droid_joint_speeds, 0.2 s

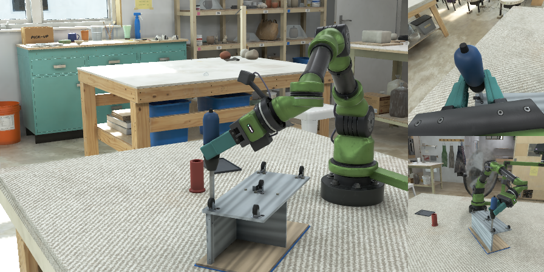R joints -30 39 12 71 -96 96 -103, 537 171 249, 56 -63 -53, -74 -67 1, 32. Camera 1087 1149 540, -46 -85 -23, -88 48 -2

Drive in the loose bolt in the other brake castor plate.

[0.02, -0.02, 0.00, 0.04, 0.01, -0.03, 0.02, 1.00]
